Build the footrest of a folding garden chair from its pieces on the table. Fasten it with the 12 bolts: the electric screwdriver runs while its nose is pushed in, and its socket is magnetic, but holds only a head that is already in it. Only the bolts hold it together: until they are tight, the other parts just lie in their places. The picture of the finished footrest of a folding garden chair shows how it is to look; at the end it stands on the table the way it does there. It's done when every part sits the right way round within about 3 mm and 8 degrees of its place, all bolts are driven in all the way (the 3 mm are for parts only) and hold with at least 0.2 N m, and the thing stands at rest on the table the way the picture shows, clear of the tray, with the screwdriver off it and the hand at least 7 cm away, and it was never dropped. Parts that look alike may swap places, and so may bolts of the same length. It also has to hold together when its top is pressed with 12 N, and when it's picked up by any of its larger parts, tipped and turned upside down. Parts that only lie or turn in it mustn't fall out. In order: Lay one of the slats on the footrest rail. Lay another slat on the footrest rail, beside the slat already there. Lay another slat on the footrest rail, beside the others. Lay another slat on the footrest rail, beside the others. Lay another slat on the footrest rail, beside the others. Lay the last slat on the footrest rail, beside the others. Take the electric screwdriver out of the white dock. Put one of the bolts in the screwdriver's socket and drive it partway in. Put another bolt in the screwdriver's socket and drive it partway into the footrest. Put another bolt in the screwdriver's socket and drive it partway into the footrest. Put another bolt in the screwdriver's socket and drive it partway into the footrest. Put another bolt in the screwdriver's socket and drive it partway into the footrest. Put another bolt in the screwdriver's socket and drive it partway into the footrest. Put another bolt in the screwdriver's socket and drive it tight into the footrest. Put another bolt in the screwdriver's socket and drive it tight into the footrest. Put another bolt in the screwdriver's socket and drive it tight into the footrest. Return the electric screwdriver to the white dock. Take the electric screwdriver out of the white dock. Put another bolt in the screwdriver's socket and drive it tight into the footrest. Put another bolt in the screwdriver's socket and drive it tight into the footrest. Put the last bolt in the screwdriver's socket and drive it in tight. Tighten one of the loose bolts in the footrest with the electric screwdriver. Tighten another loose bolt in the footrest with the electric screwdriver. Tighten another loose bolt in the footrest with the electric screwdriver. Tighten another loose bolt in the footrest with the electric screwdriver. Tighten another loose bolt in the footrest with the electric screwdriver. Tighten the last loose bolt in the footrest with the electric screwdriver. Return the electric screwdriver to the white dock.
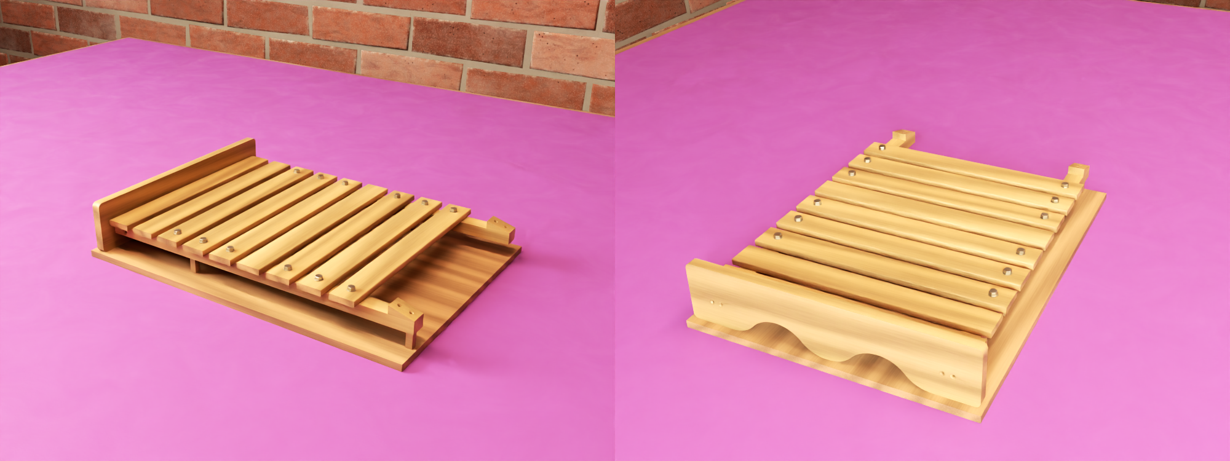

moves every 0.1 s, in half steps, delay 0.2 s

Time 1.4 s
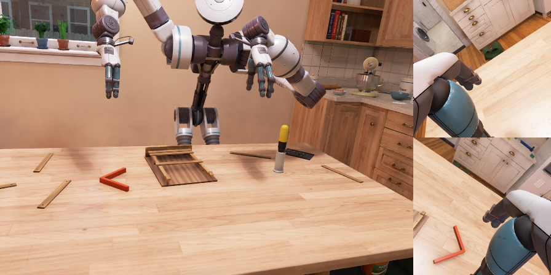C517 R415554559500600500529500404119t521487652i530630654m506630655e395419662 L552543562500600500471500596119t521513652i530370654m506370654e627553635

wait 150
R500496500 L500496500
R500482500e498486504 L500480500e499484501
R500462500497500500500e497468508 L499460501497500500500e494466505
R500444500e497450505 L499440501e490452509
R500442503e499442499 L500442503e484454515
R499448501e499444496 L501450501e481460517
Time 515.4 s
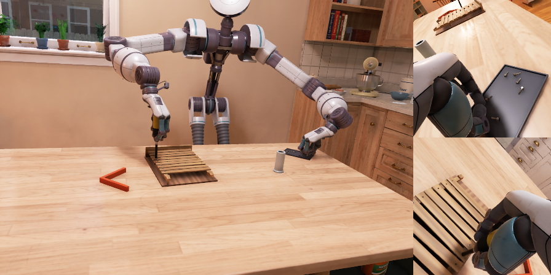C517 R456601577488599507558513420020t521539653i533578655m508580654e384521686 L638632640488598514591505541000t524450633i528435635m509444579e670561749

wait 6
R501498501499498501500 L500498500
R505498506495498507500 L499488499
R511498509491500511500 L497476497500500497500
R518500514486500518500 L493468493505500488500
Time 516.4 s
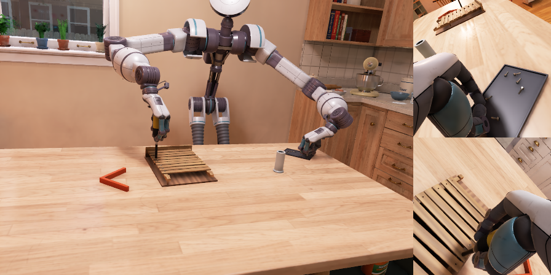C517 R457601577487599506559513420020t521539653i533578655m508580654e384521686 L638632640488598514591505541000t524450633i528435635m509444579e671561749

R523502517482500522500 L489466491510498475500
R526504517482500524500e505498493 L484468488512498468500
R524506518482500524500 L485472486512498465500e505462463
R522508518483500523500 L485478486511498464500
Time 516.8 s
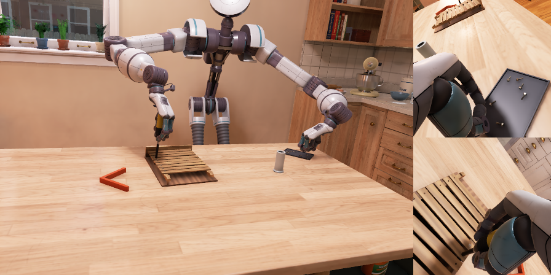C517 R460601579475597497557512419020t522539653i533578655m508580654e384521685 L637626639499598518591493542000t524450633i528435635m509444579e672556745

R519508515483500520500 L485476486508498461500
R512506511488500516500 L481480488505498461500
R508502506 L480480486502496460500
R504496502t500523492 L481480485501494462500
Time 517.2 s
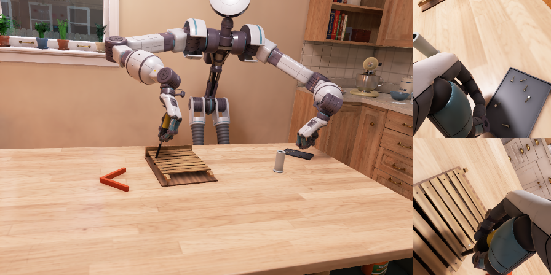C517 R463602582461591486555511417020t522539653i533578655m508580654e386522684 L635621637524594524585468542000t524450633i528435635m509444579e671550738

R504488502499500501500 L481480485498494462500
R505478503500500500500 L481480485494496463500
R507468505501500499500 L480480486491496463500
R514456501503500497500 L482482486488496462500
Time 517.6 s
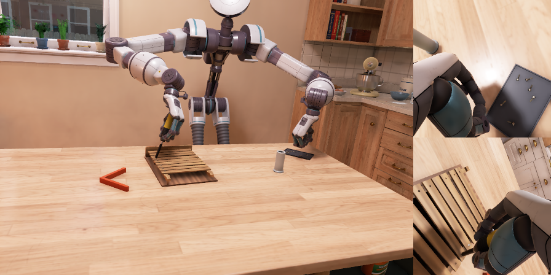C517 R464601582458589485554511417020t521539653i533578655m508580654e386522684 L632617634547585525572447545000t524450633i528435635m509444579e669547731

R524448497 L481482485485496462500
R547438496503504495500 L481484485482496465500
R567432500505510490500e529488469 L480482483481496466500e486490475
R585432502505514488500 L480482483478498469500
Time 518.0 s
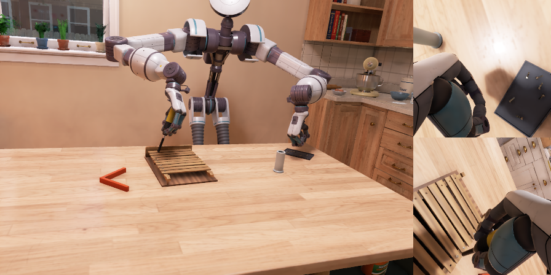C517 R468593582459590486555512417020t521539653i533578655m508580654e387521682 L630613631566572520555435553000t524450633i528435635m509444579e666546726

R593440505505514488500 L480484483476498470500
R599450509505514488500 L481488488475500472500
R600454507503514489500e560500450 L481486485472500471500
R603456507505514490500 L483486483469502474500
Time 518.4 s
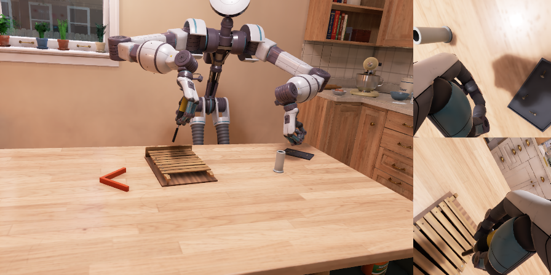C517 R485581583466594493548510413020t521539653i533578655m508580654e396520673 L626609627580559511539434565000t524450633i528435635m509444579e663545722

R604460509506512492500 L484488485469504477500
R607462512503512492500e574500450 L485488486467504478500
R608466516503510492500m500486494 L484488488464506481500e497506500
R607468518502510493500 L482490489464508484500
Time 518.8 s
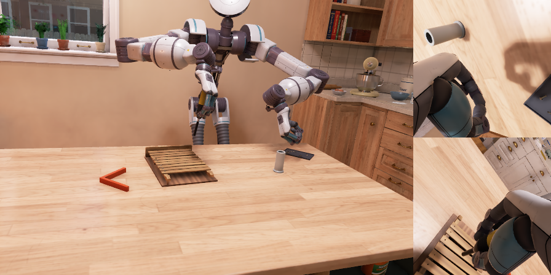C517 R506572584473596499540510409020t521539653i533578655m508580654e410520663 L623605623589546499530444577000t524450633i528435635m509444579e661547721

R604470517503510495500 L484488488465508485500
R605472519503510495500e585498460 L485490489464510487500
R608470519503510495500 L485490489464512489500
R609470521503510495500 L485490492465514491500
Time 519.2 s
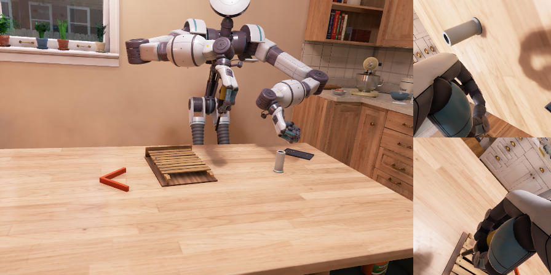C517 R527567588477597503534510406020t521539653i533578655m509580654e426521654 L620602620593534486528462588000t524450633i528435635m509444579e661549722

R608474525502510493500e591496470 L486490491464514492500e506508516
R606476526500510494500 L488490492464516492500
R606476526502510496500 L488490492463516495500t501495498
R608478525502510496500e600494480 L488492495466518498500
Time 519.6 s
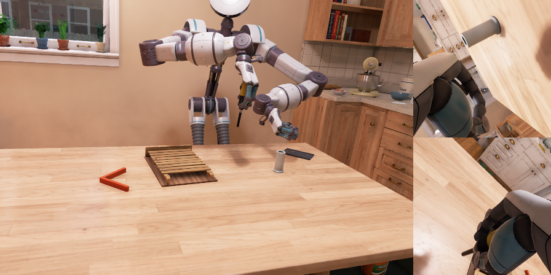C517 R549562592482598506527511404020t521539653i533578655m509580654e444520647 L617600617592524470534483592000t524450633i528435635m509444579e662551725

R608480525502510496500 L489492494466520498500
R608482525502510496500 L489488494465520499500
R607486528502512496500e601494493 L486490494467520500500e510506520
R604488530500512494500 L485488492477516501500
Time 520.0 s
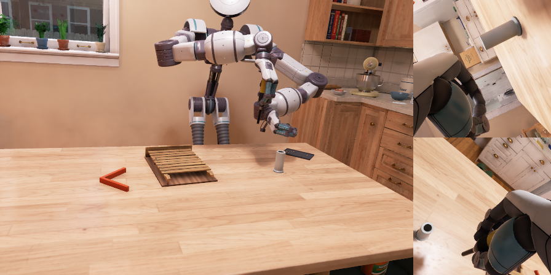C517 R571558596485598509521512403020t521539653i533578655m509580654e465519643 L614597615588514454545505589000t524450633i528435635m509444579e664554730

R602490530500512494500 L484484491489510499500
R601494533499512496500e599496506 L489488494
R600498537500514497500
R595504541500514497500e594496515
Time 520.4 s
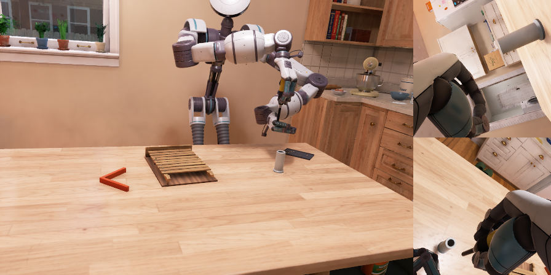C517 R592556602489599512513513402020t521539653i533578655m509580654e485518643 L611594613583508445553517583000t524450633i528435635m509444579e665554731

R585514542499512496500t501523492
R560518535
R534520526
R513510512
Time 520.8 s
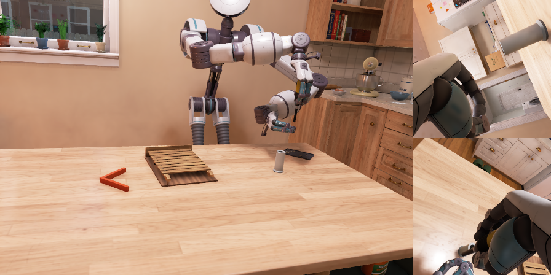C517 R611558610492599512504513401020t522539653i533578655m509580654e502519646 L611594613583507445553517583000t524450633i528435635m509444579e665554731

hold
R500498503500500500500 L499500501499500501500
hold
L500500500
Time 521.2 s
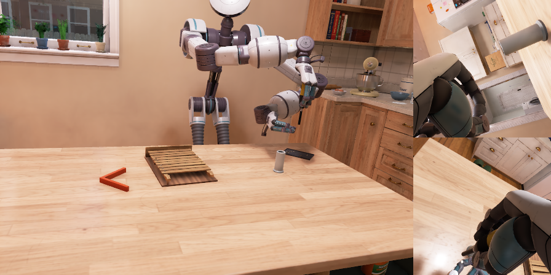C517 R614560612493599512504512401020t522539653i533578655m509580654e503520647 L610594613583507445553517583000t524450633i528435635m509444579e665554731

hold
Li500502499
Lt502496497
hold
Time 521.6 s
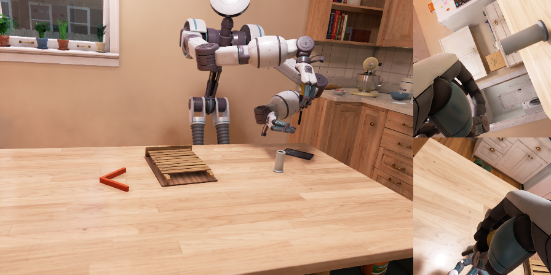C517 R614560612492599512504512401020t522539653i533578655m509580654e504520647 L611594613583508445553518583000t524450633i528435635m509444579e664554731

hold
hold
hold
hold
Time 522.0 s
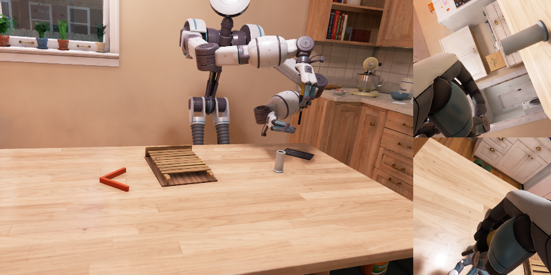C517 R614560612492599512504512401020t522539653i533578655m509580654e503520647 L610594613583508445553518583000t525450633i528435635m509444579e664554731

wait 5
Lt500495497
hold
hold
R494502502500506500500
R487508506501514499500
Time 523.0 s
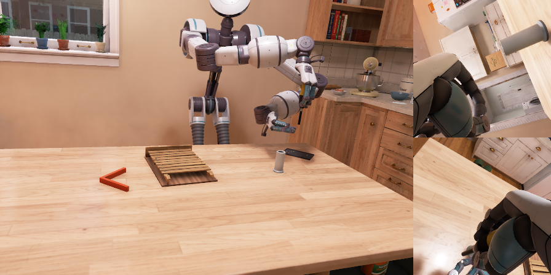C517 R614560612492599512504512401020t522539653i533578655m509580654e503520647 L610594613583508445553518583000t525450633i528435635m509444579e664554731

R483512507501520499500e492500497
R485512508501526499500e496482496
R491510505500528500500e504468496
R496508504500530500500e511464498
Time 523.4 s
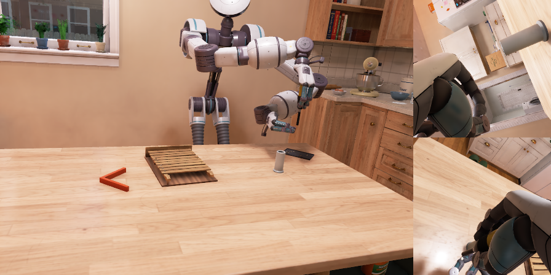C517 R612562613495599514494513401020t522539653i533578655m509580654e502520646 L610594613583508445553518583000t525450633i528435635m509444579e665554731

R497510503500528500500e514470501
R497506500500524500500e514476501
R499502499500518500500e513480502
R499504499501512501500e510482502 L499500501
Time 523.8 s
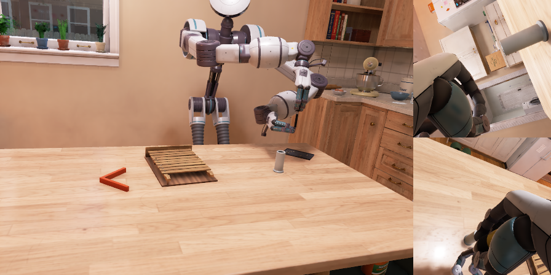C517 R611565614498599514474513404020t522539653i533578655m509580654e505514646 L611594613583507445553518583000t525450633i528435635m509444579e665554731

R499502499500508500500e506480500
R499500499500506500500e504480499
R497504500499506501500e501482499
R499500499e501480499
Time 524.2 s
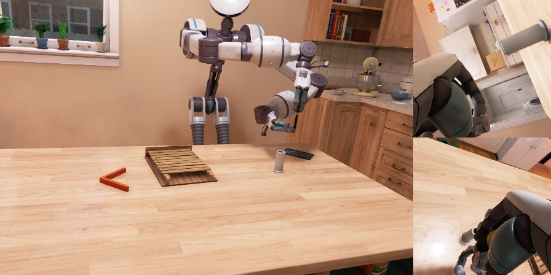C517 R611566614499599515466514407020t522539653i533578655m509580654e506511646 L610594613583507445553518583000t525450633i528435635m509444579e665554731

R499500499500502500500
R500502500500502500500
R499506501
R499506501
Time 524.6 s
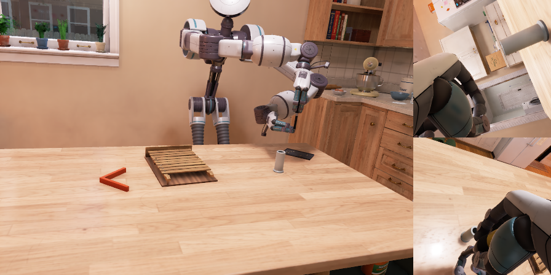C517 R610566613499599514464513408020t522539653i533578655m509580654e506509646 L611594613583508445553518583000t525450633i528435635m509444579e665554731

R499508501
R500508500 L500498500
R500508500e500498500
R500508500
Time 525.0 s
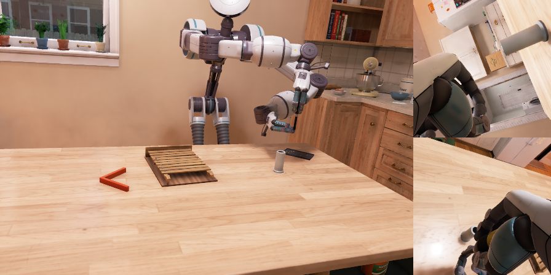C517 R610567614499599514463513408020t522539653i533578654m509580654e506509646 L610594613583507445553518583000t526450633i528435635m509444579e665554731

R499508501
R499508501
hold
hold
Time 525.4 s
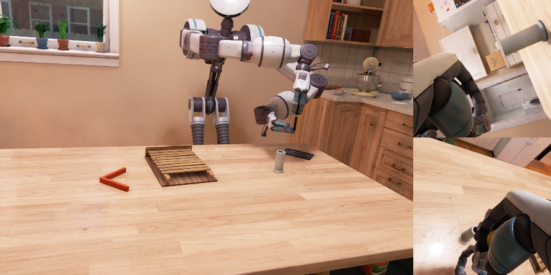C517 R610568614499599514463513408020t522539653i533578654m509580654e506509646 L611594613583507445553518583000t526450633i528435635m509444579e665554731

Lt498496497
Lm500500501
Lt498497498m500501502
R500502500 Lm500501503
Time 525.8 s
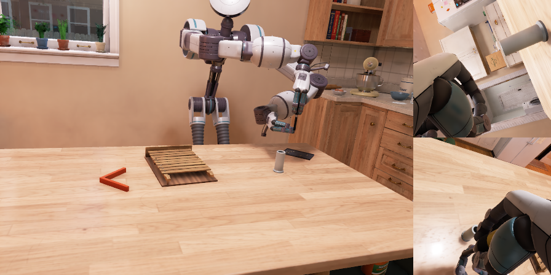C517 R610568614499599514463513408020t522539653i533578654m509580654e506509646 L610594613583507445553518583000t526450633i528434636m509444579e665554731

R500500500
R499498501
hold
hold
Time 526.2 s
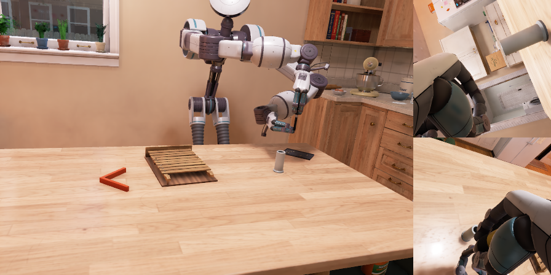C517 R611568613499599514463513408020t522539653i533578654m509580654e506509646 L610594613583507445553518583000t526450632i528434636m509445582e665554731

hold
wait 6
L500500500t498498499i500502499
L500502500m500500501
L500504500t498499499m500500502
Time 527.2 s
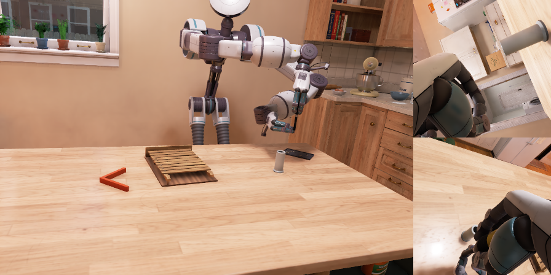C517 R610568614499599514463513408020t522539653i533578654m509580654e506509646 L610594613583507445553518583000t525450632i528434636m509445582e665554731

L500508500m500500503
R500498500 L499512501t499499500m500500503
L498518504
R500494500 L496520504t501499500i500501500m500500502
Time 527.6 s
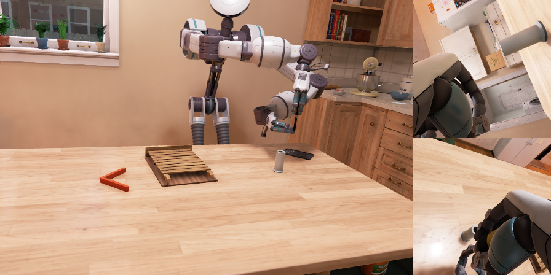C517 R610568614499599514463513408020t522539653i533578654m509580654e506509646 L610595613583507445553518583000t524450632i528435635m509445584e664555731

L487520509m500500502e490508495
L479516513i500501499
L484508512
hold
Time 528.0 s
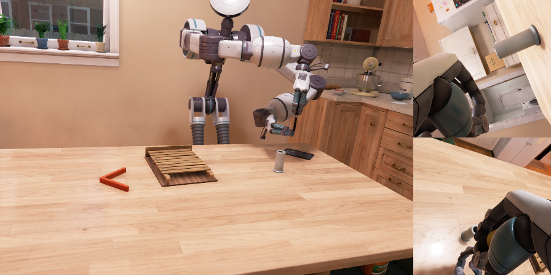C517 R610568614499599514463513408020t522539653i533578654m509580654e506509646 L609599614583507445553518583000t524450633i528435636m509445587e663557730

hold
hold
Lm500500501
L500500500
hold
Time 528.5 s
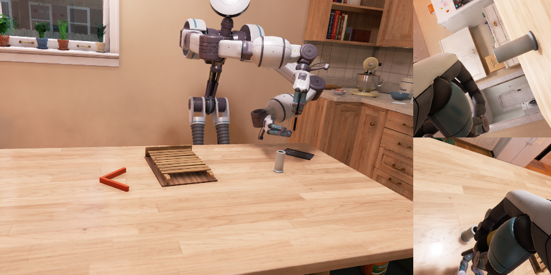C517 R610568614499599514463513408020t522539653i533578654m509580654e506509646 L607600615583508445553518583000t524450633i528435635m509445587e662557730

hold
R500498500
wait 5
Rt502523492
hold
hold
hold
hold
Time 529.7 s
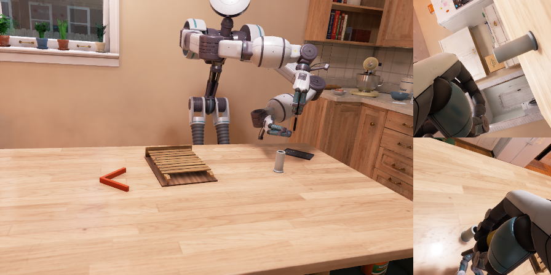C517 R610568614499599514463513408020t522539653i533578654m509580654e506509646 L607600615583508445553518583000t524450633i528435635m509445588e662557730

hold
hold
hold
hold
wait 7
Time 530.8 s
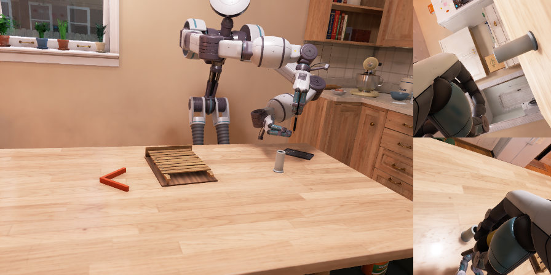C517 R610568614499599514463513408020t522539653i533578654m509580654e506509646 L607600615583508445553518583000t524450633i528435635m509445588e662557730

hold
hold
hold
Rt501523492
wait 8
R500496500
R496486496
R489472488501500499500 L501500501
R473452479506498498500 L508502506500498503500
R456440469510494496500 L515506511501496507500
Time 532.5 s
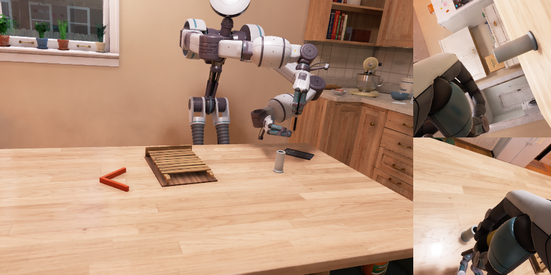C517 R610567613499599514463513408020t522539653i533578654m509580654e505508646 L607600615583508445553518583000t524450633i528435635m509445588e662557730

R434440462517486493500e422476481 L519506512500494518500
R417452461522480489500 L519504512501490531500
R402466462523480487500 L518502514501486537500e507504517
R397476466522480486500 L516504515501486537500
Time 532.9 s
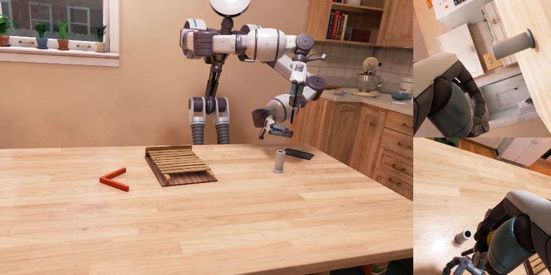C517 R600556607502597523470522407020t522539653i533578654m509580654e491504643 L611601617584515448549522584000t524450633i528435635m509445588e664558734

R393486467518482487500e378512496 L519502515498484537500
R393494470514482485500 L520504517498484537500
R394496471511484488500 L519504518498482537500
R393498472509486489500e390514512 L520504520497482535500e506506519
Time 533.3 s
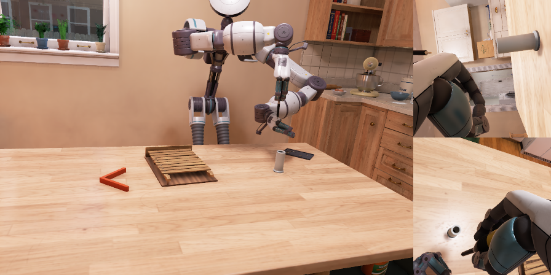C517 R580552601507593536485536408020t522539653i533578654m509580654e467507642 L614603620582538456532533589000t524450633i528435635m509445588e666560738

R394502474506488489500 L520506520497482535500
R395504473503488489500 L523506520497480532500
R394510474502488490500e401514524 L521508521497478532500
R394512477499488493500 L523508523495478534500
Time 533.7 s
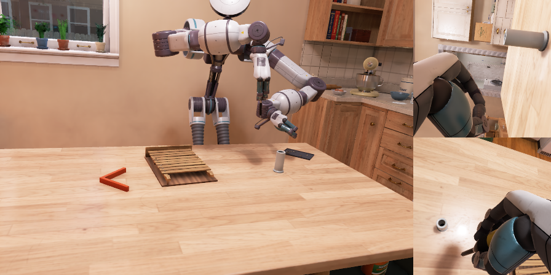C517 R559552597511591541498541409020t522539653i533578654m509580654e446510646 L618605624575557465512540591000t524450633i528435635m509445588e667561742

R391512477499490493500 L523508523495478534500
R394514480498490494500e409510536 L524508524495478531500e506506522
R394520480496490496500 L523510523494476529500
R396522483496490496500 L524508521494474529500
